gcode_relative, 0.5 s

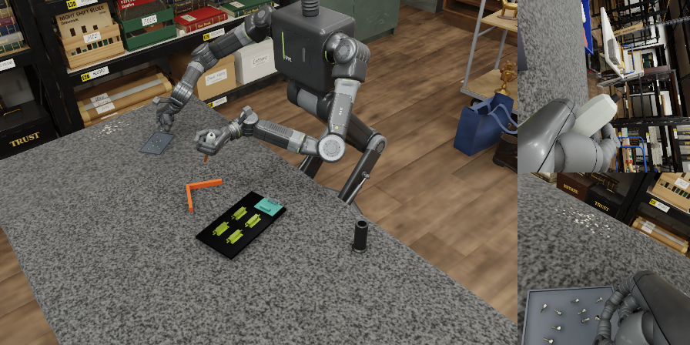R 511 -337 48, 26 8 -96, 3 -100 -7, 0, tips 18 41 104, 19 54 106, 6 45 63, -10 43 56, -22 42 51. L 596 63 256, 81 -51 31, -59 -70 40, 0, tips 35 -64 102, 20 -39 66, 6 -38 67, -9 -34 62, -22 -32 59. Base. Camera 1222 1295 1155, -46 -64 -61, -78 62 -5

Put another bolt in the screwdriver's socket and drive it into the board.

T1 G91 G1 X7.3 Y29.9 Z2.1 A7.3 B-6.9 C16.8 S0.0
T2 M100 (middle) -0.4 0.6 -1.0
